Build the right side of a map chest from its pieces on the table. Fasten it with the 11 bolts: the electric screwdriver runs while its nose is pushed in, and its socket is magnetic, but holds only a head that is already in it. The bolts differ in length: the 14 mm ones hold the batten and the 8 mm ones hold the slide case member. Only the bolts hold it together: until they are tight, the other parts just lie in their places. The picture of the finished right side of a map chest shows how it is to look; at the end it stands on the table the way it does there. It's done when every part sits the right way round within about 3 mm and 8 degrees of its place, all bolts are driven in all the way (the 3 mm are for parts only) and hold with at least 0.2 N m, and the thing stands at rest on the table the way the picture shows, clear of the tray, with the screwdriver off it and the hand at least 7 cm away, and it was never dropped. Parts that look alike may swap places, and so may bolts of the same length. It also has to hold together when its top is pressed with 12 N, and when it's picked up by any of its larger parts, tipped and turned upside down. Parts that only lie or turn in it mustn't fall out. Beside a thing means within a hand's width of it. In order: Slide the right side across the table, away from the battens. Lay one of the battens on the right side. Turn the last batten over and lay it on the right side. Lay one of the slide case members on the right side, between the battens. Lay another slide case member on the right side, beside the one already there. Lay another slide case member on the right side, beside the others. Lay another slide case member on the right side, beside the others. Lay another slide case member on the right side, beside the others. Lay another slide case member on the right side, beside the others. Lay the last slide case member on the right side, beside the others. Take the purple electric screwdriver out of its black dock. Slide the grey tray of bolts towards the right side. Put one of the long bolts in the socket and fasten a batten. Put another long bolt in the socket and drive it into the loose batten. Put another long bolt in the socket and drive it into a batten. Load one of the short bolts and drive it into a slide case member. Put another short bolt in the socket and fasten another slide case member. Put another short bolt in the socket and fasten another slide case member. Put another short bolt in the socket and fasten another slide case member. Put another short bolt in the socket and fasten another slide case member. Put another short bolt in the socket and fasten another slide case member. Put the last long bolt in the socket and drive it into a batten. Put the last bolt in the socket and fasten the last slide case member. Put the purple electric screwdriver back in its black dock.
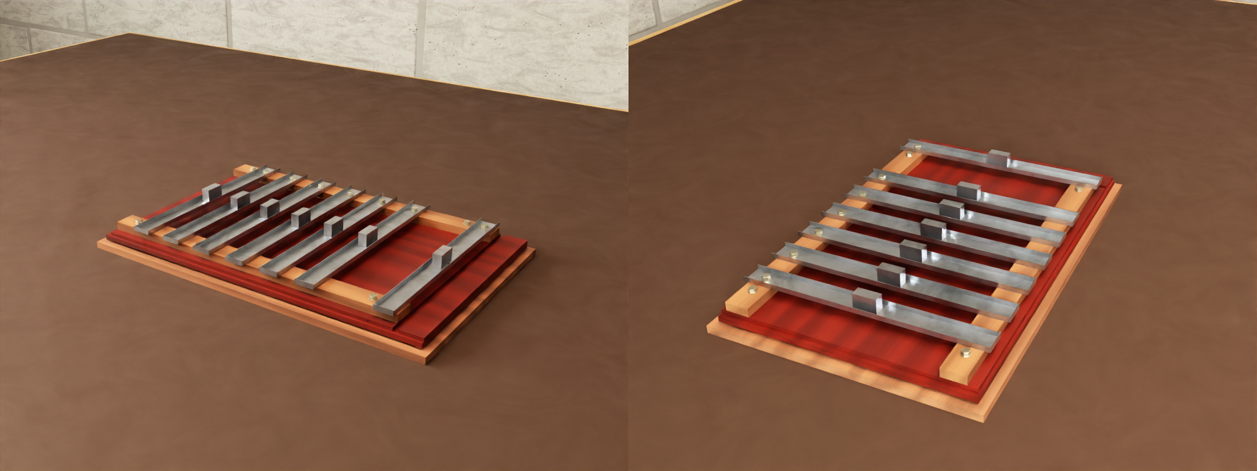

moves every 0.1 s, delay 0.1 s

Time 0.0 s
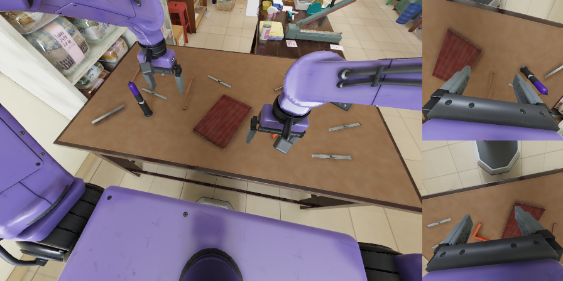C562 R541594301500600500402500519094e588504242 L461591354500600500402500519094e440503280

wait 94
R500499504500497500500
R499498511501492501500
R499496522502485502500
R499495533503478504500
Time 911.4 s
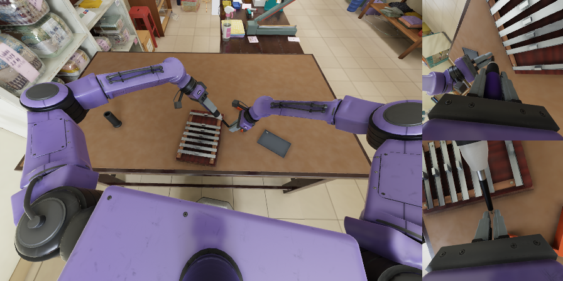C562 R526654352453588511524501597011e597560291 L502624359563576486450553568031e403568314

R499504499500500501500 L482484509502500507500
R489500500500500502500 L478482512503500510500
R476494501501499504500 L473484517504500515500
R465490502502499506500 L470486520504500519500
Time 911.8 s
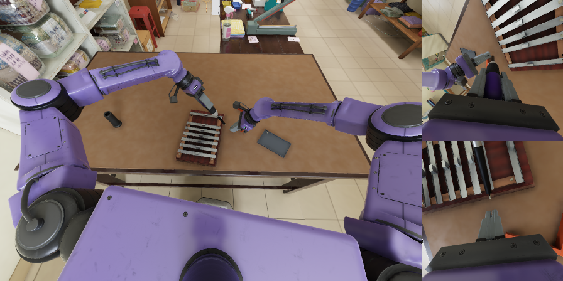C562 R526656352452587511524501597002e597562291 L497619361558580488447549569031e402565313

R453486502502498508500e486507508 L468488523505500522500
R443484501502498510500 L468489524506500523500e516480505
R438481501502498511500 L469492525506500524500
R438481500503498511500 L470495525506499524500
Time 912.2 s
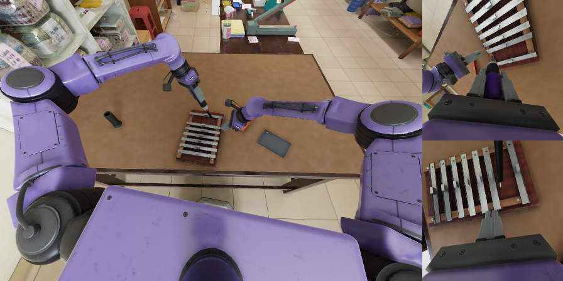C562 R513652353446583512522501597002e593563294 L487616368539592492438533571031e406557314

R443484501503498511500 L472498523506499523500
R449489501503498510500 L475501521506499521500
R460496501502499508500 L480504516505500517500
R470500501502499506500 L486506512504500513500
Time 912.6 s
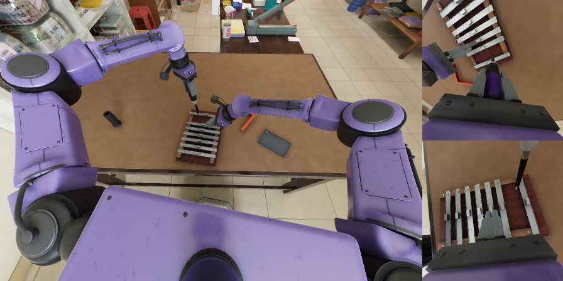C562 R494646353436576512520501598002e585566297 L478614376514599498432511572031e412552316

R482504501 L491506507503500508500
R490505501 L495505504502500505500
R496504501
hold
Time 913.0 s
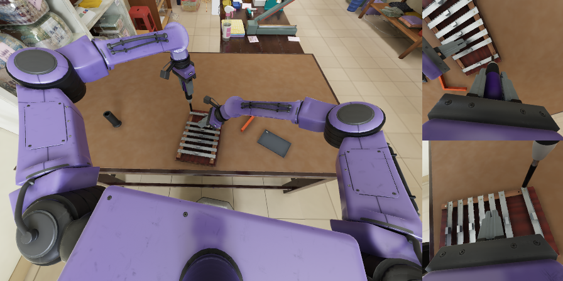C562 R486647354432572513519500598002e581569298 L474616379503600502431500572031e416551317

hold
hold
hold
hold
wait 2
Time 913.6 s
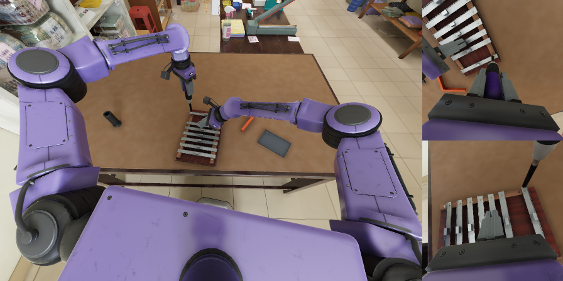C562 R486648354432572513519500598002e581570298 L474617379502600502431500573031e416551317

hold
hold
hold
hold
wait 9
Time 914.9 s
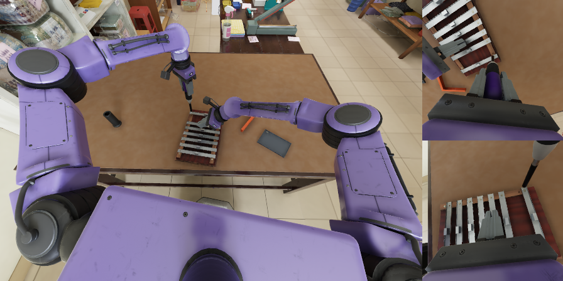C562 R486648354432572513519500598002e581570298 L474617379502600502431500573031e416551317

hold
hold
hold
hold
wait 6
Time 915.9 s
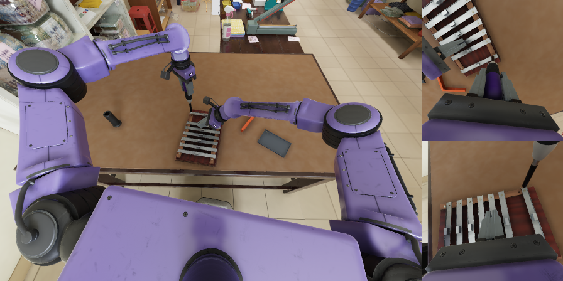C562 R486648354432572513519500598002e581570298 L474617379502600502431500573031e416551317

hold
L500500499e499504501
L500501498
L499503497
L498505497
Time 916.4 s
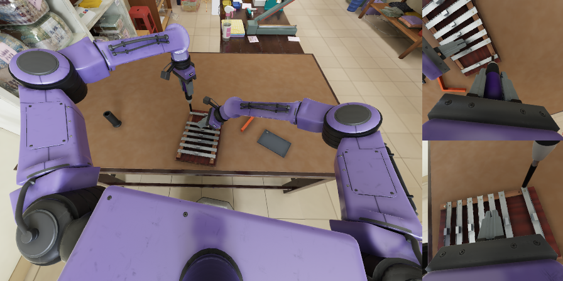C562 R486647354432572513519500598002e581570298 L474617379502600502431500573031e416551317

L498507497
L498508497
L499508498499500501500
L500507499
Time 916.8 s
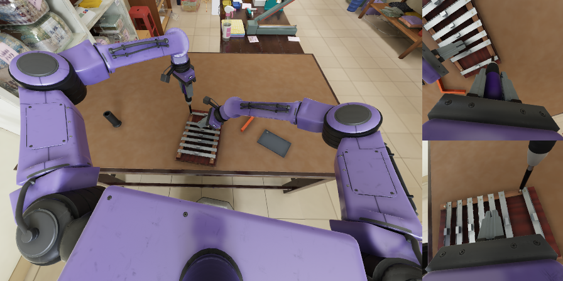C562 R486647354432572513519500598002e581570298 L473620378502600502431500573031e415552317

L500505500
hold
L500501499
hold
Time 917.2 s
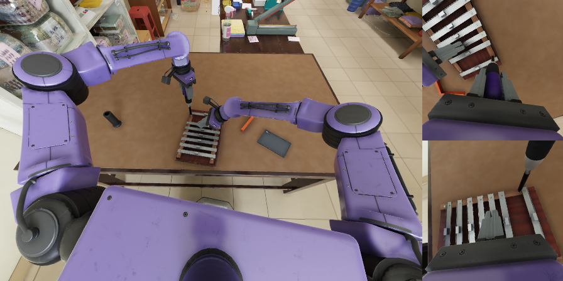C562 R486647354432572513519500598002e581570298 L473622378501600501431500573031e415553317

hold
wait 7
L500501500
L500503500
L500504499
